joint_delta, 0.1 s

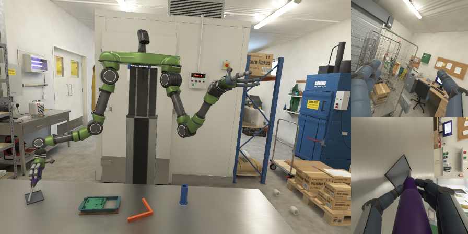R joints 66 9 72 22 -83 -84, 407 -550 833, 83 28 -48, 49 6 87, 18, tips 0 -18 145, 12 18 146, -12 17 146. L joints 41 25 126 40 -46 73, 565 603 1488, 59 77 23, 73 -64 25, 118, tips 0 68 145, 12 -67 146, -12 -67 147. Torso joints 722. Base. Camera 1471 210 1433, -98 4 -17, 3 100 6

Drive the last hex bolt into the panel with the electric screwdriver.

R493502496500505505485t500526487i500475488m500476489 L500500500500500500499t500500500i500501500m500501500 B500500500
